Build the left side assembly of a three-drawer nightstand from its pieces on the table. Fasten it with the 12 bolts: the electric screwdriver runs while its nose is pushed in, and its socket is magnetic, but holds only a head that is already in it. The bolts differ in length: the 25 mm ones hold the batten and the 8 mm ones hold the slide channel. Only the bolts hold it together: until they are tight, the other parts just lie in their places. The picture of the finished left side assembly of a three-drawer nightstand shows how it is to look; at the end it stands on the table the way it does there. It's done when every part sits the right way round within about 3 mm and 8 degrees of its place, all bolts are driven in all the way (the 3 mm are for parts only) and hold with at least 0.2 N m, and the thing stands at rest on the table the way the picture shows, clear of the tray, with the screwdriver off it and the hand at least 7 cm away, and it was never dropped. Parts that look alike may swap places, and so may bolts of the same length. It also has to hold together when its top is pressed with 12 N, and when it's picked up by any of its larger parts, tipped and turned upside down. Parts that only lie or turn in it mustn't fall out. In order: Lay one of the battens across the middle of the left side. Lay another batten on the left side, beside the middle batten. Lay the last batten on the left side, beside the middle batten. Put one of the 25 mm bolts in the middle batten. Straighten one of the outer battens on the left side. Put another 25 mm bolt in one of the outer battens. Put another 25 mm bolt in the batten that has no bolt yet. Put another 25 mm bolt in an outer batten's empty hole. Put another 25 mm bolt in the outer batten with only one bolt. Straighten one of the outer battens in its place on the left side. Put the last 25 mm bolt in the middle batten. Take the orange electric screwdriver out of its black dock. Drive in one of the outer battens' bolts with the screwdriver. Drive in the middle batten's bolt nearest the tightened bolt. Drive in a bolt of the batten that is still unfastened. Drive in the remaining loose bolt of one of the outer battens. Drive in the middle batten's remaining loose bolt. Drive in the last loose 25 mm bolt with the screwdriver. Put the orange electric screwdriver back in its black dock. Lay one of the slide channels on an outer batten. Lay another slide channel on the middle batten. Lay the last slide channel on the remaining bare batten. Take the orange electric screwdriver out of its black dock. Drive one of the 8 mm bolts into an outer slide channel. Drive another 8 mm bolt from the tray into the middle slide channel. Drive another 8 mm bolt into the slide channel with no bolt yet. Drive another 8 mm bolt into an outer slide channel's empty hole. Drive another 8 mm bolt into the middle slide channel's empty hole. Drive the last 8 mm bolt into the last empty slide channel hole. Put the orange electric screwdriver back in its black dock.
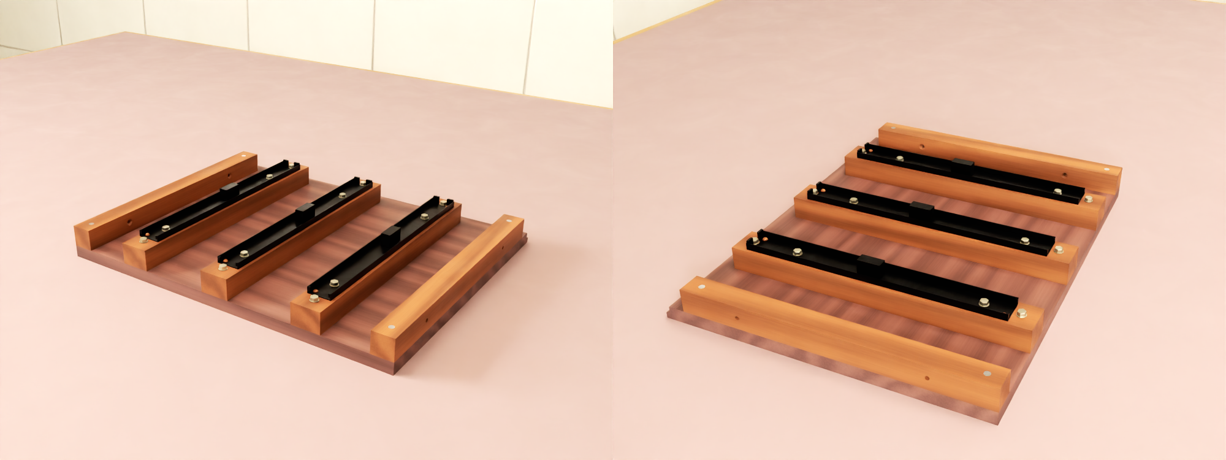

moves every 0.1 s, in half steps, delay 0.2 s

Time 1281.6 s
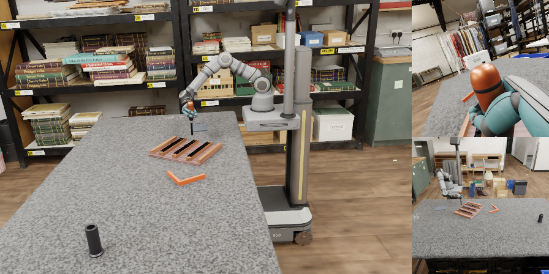C522 R474642693565540435432491427000t512528601i517535603m504536601e520583766

hold
Ri497484490
hold
hold
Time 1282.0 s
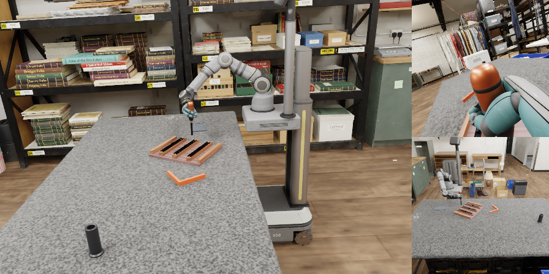C522 R474642693565540435432491427000t512528601i517534602m504536601e520583766

Ri498487492
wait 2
Ri497485490
hold
Ri497485491
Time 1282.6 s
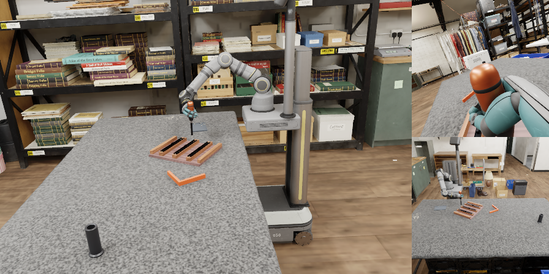C522 R474642693565540435432491427000t512528601i517534602m504536601e520583766

hold
Ri497487492
Ri497487492
hold
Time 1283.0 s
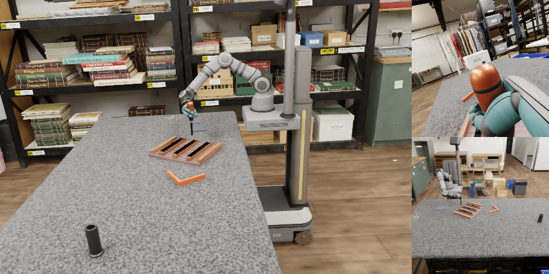C522 R474642693565540435432491427000t512528601i517535603m504536601e520583766

Ri497487492
Ri497485491
R502498496
R503500490i497487492
R506504479
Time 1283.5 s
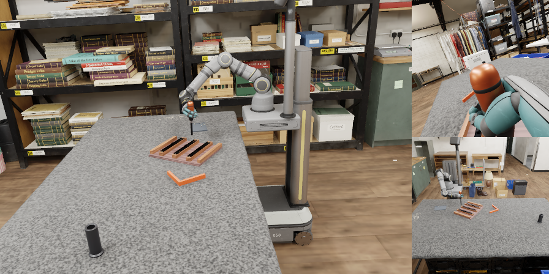C522 R474642693565540435432491427000t512528601i517535602m504536601e520583766

R507508471
R506512469500500500500i497486491
R505514473i497485490e492510483
R502512484i497485491
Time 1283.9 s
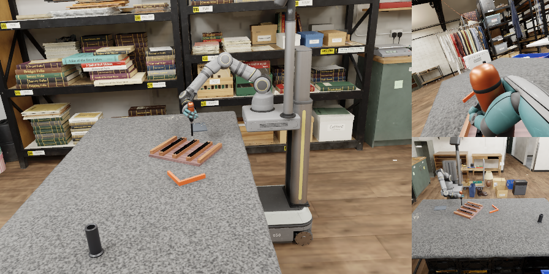C522 R474643691565540435432491427000t512528601i517534602m504536601e520584765

R501508494500500500500t504510497
R502504500i498487492
R500502502
hold
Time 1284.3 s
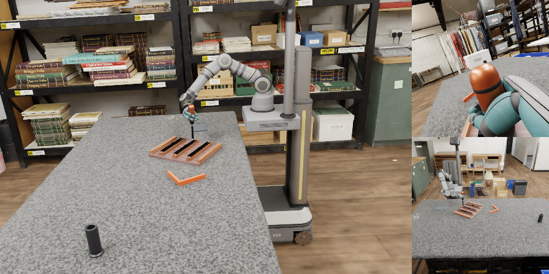C522 R475645687565539435432491427000t512528601i517535603m504536601e519585763

Ri497484490
hold
hold
Ri498487492
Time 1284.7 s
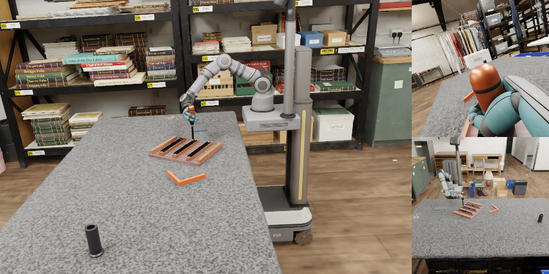C522 R475645687565539435432491427000t512528601i517534602m504536601e518585763

hold
hold
Ri497484490
hold
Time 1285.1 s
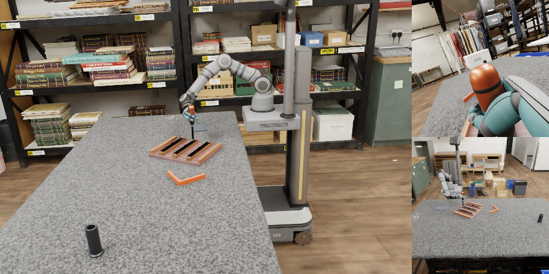C522 R475645687565539435432491427000t512528601i517534602m504536601e518585763

hold
Ri498487492
hold
R502498500
R504498500i497484490
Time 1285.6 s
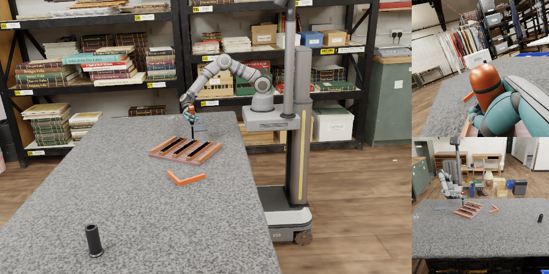C522 R475645687565539435432491427000t512528601i517534602m504536601e518585763

R506500499
R506500497
R506500497i498487492
R506500497
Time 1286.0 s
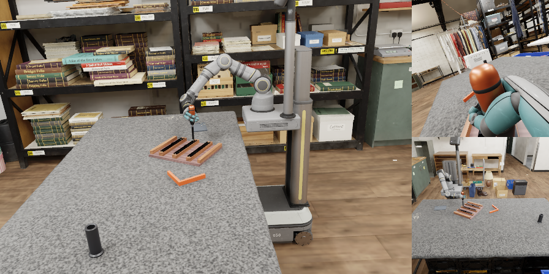C522 R475646687565539435432491427000t512528601i517534602m504536601e518585763

R504500498
R504500498i497484490
R502500498
R502502498
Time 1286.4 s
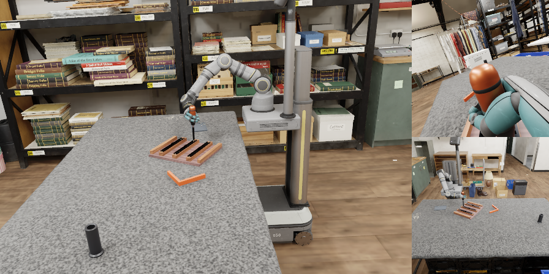C522 R476646686565539435432491427000t512528601i517534602m504536601e519585763

Ri498487492
R502502500
R502502500
R500504500i497484490
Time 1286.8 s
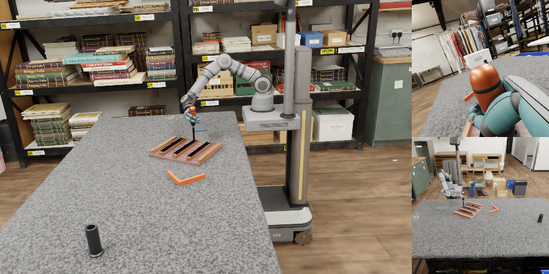C522 R476647686565539435432491427000t512528601i517534602m504536601e518585763

R498502498
R496502496
R496502496i498487492
R496502498
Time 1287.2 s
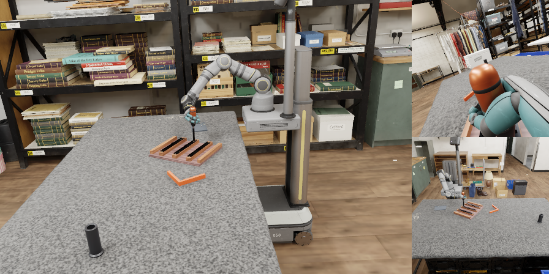C522 R476647685565539435432491427000t512528601i517534602m504536601e518586763

R498502500
R498504500i497484490
R500498502t502510498
hold
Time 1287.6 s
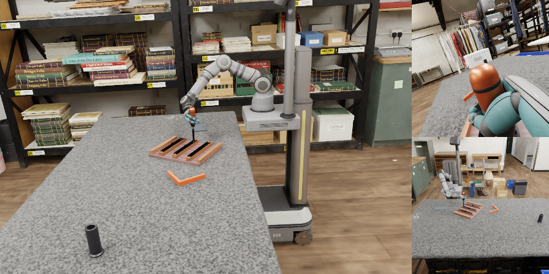C522 R476648685565539435432491427000t513528601i517534602m504536601e518587762

Ri498487492
hold
hold
Rt503511497i497485490
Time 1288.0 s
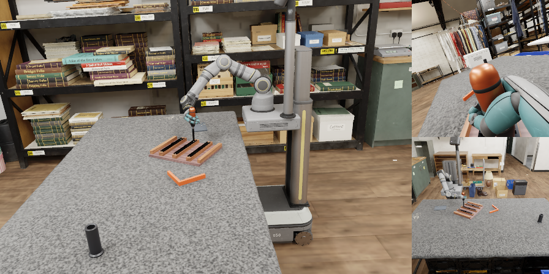C522 R476648685565540435432491427000t512527601i517534602m504536601e518586762

Ri497484490
hold
Ri497486491
R502500502i498487493
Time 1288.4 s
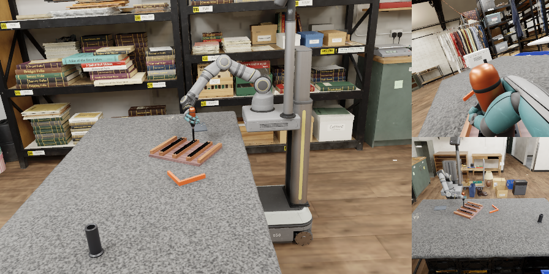C522 R476648685565539435432491427000t512527601i517534602m504536601e518586762

R505500505
R507500507
R507498509t502510497i497485491
R507498507
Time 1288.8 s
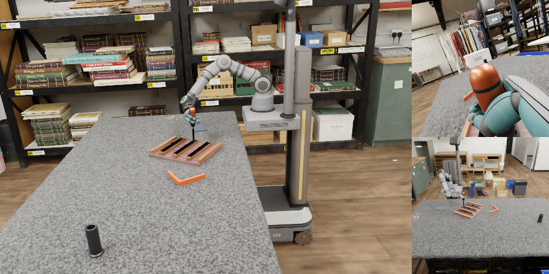C522 R476648685565539435432491427000t513528601i517536603m504536601e518586763

R505498507
hold
R500498502
R496498498
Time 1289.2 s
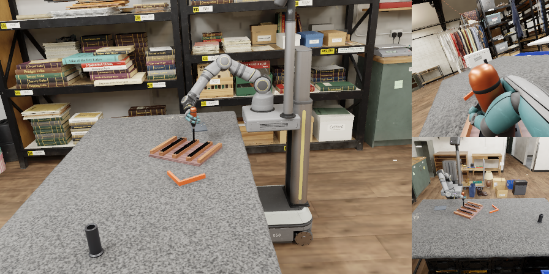C522 R477648686565539435432491427000t512528601i517535602m504536601e518586763

R494498497
R494498497
hold
hold
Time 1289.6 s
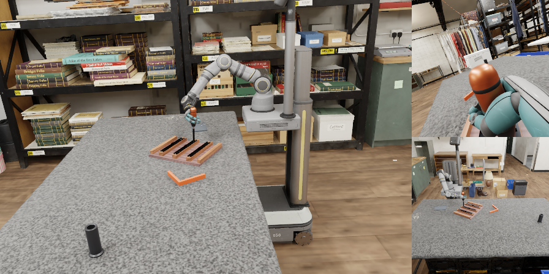C522 R477648686565539435432491427000t512528601i517534602m504536601e518586763

R498498500
hold
hold
hold
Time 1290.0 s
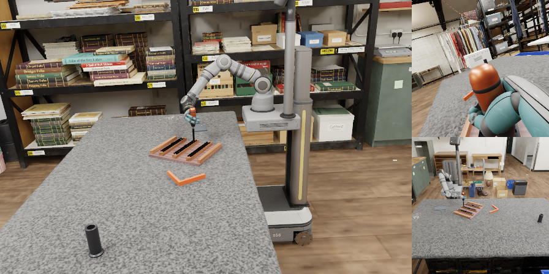C522 R476648685565539435432491427000t512528601i517534602m504536601e518586763

hold
R500500502
R500502502
R500504502
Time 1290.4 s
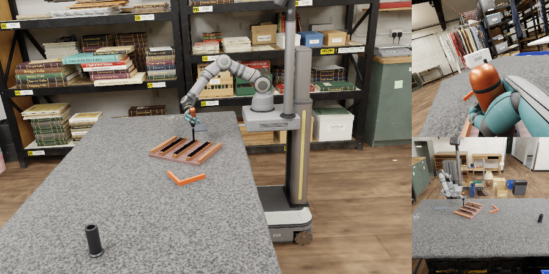C522 R476648685565539435432491427000t512528601i517534602m504536601e518586763

R500506502
hold
R500506502
hold
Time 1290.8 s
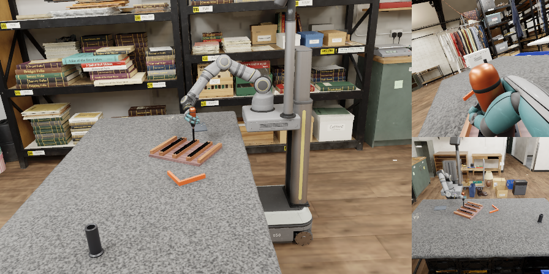C522 R476648685565540435432491427000t512528601i517534602m504536601e518586763

hold
R500504502
R500506502
hold
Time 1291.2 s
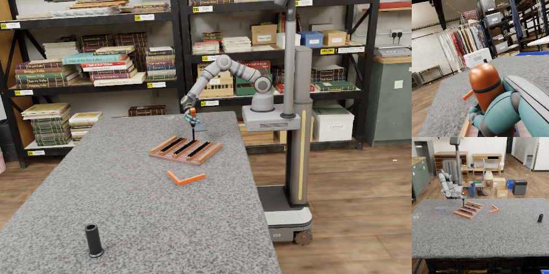C522 R476649685565540435432491427000t512528601i517535602m504536601e518587763

hold
hold
hold
hold
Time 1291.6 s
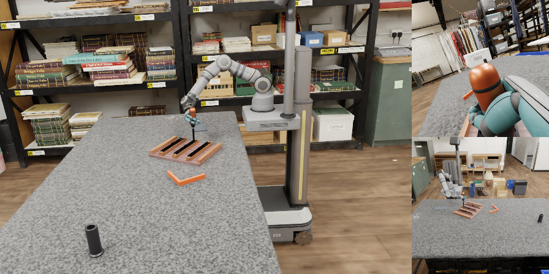C522 R476649685565540435432491427000t512528601i517535602m504536601e518587763

hold
hold
R500506502i497486491
hold
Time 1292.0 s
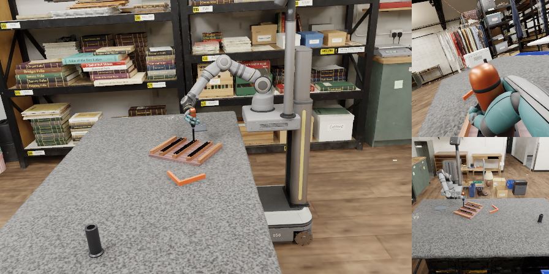C522 R476649685565540435432491427000t512528601i517535602m504536601e518587763

Ri497484490
hold
hold
R500506500i497486492
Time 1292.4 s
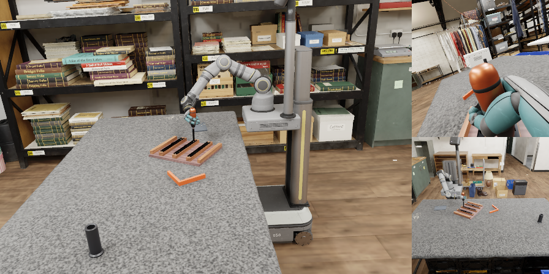C522 R476649685565540435432491427000t512528601i517534602m504536601e517587763

hold
hold
R500504502500500498500t502509498
R500506502
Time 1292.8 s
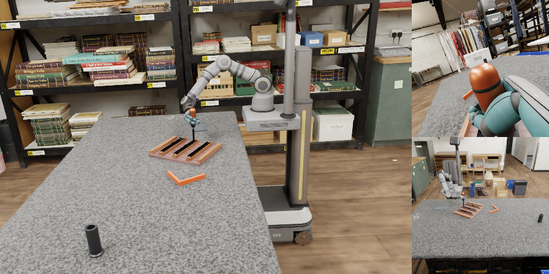C522 R476649685565540435433491427000t513528601i518536603m504536601e517587763

hold
hold
hold
hold
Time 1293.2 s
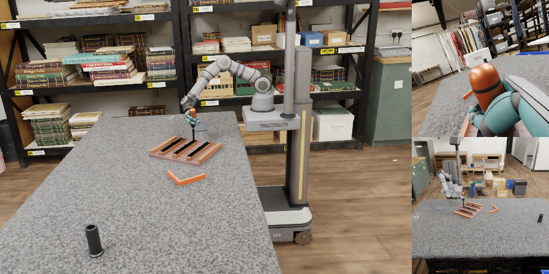C522 R476649685565540435433491427000t513528601i518535603m504536601e517587763

R500506502
hold
hold
hold
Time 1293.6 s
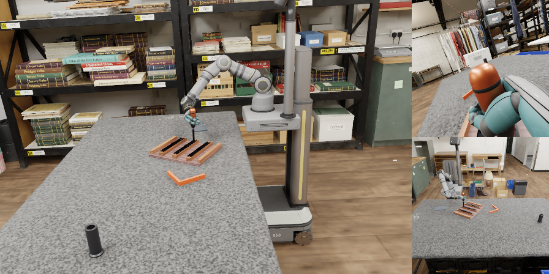C522 R476649685565540435433491427000t513528601i517535603m504536601e517587763

hold
hold
hold
Re493526545
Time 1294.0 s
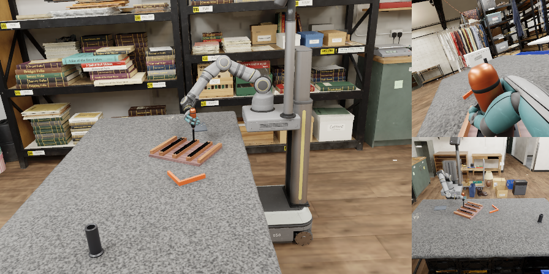C522 R476650686565540436433491426000t513528601i518535603m504536601e517587763

hold
R498502502
R498498502
R500496500
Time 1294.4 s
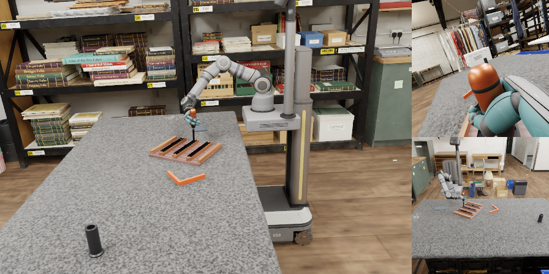C522 R476650685565540436433492427000t513528601i518535603m504536601e517589766

R500496502
R500494502
hold
R500496502
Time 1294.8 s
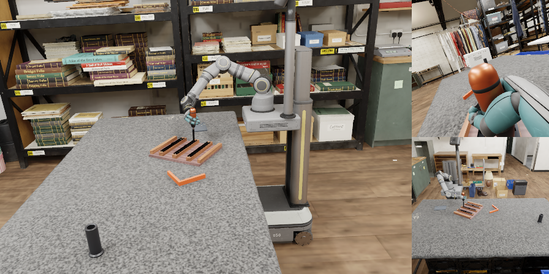C522 R476649685565540435433492427000t513528601i517535603m504536601e517590768

R500496502
hold
hold
hold
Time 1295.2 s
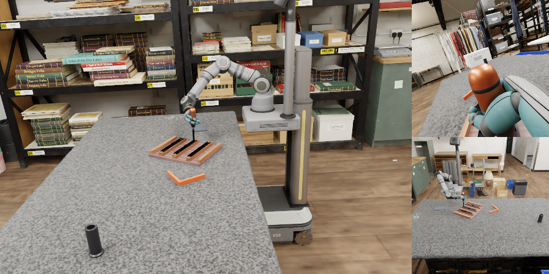C522 R476649685565539435432492427000t512528601i517535603m504536601e517590768

hold
hold
R500498502
R500502502
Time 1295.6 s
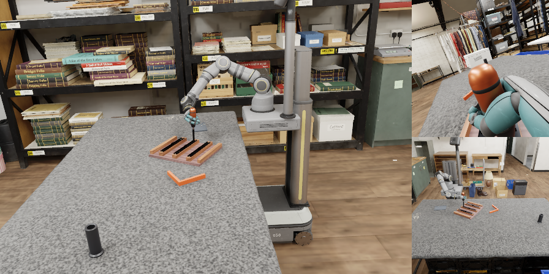C522 R476649685565539435432492427000t512528601i517535603m504536601e517590768

R500506502
R500510502
R500514502
hold
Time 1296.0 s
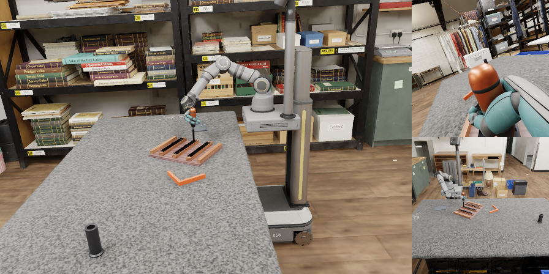C522 R476649685565539435432491427000t513528601i517535603m504536601e517590768

R500506502
Ri497485491
hold
R500506502
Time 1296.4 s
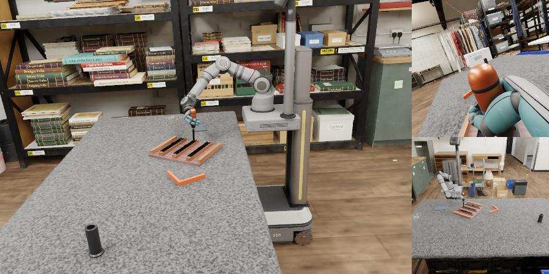C522 R476650685566540436433491426000t513528601i517535603m504536601e516590768

R500508502t501510498
hold
hold
Rt501510497
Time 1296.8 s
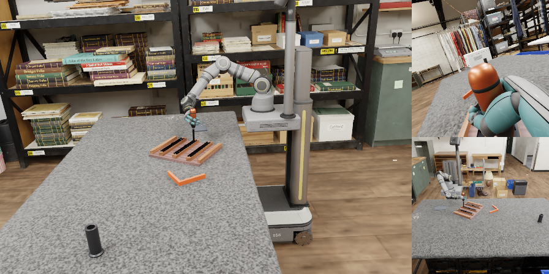C522 R476650685565540435433491427000t513528601i517535603m504536601e517590768

hold
hold
hold
hold
